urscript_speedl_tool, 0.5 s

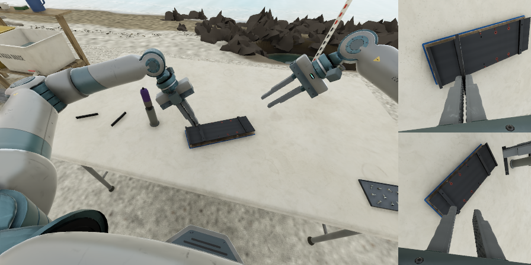R 264 372 470, -60 79 14, -64 -58 50, 30. L -21 448 430, 46 88 -12, 88 -43 20, 5. Base. Head 14 50. Camera 1320, 0 77 64, 100 0 0

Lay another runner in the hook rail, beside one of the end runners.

speedl(in_tool([0.027, 0.103, 0.151, -0.16, 0.02, -0.50]), a=5) # right
rq_move(195) # right
speedl(in_tool([0.046, 0.159, 0.050, -0.38, -0.08, 0.57]), a=5) # left
rq_move(255) # left
set_base([0.000, 0.000, 0.000])
set_head([0.00, 0.00])
